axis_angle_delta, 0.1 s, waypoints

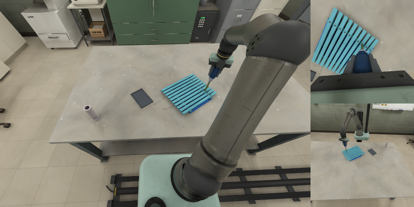R 559 -212 178, 0 0 -100, -30 -96 0, 33. Base. Camera 4 149 670, 57 -1 -82, -2 -100 0

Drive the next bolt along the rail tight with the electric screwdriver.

position: 0.0 0.0 -0.2; rotation: 0.04 0.68 0.73 0.4; gripper: 2.4
base: 0.0 0.0 0.0
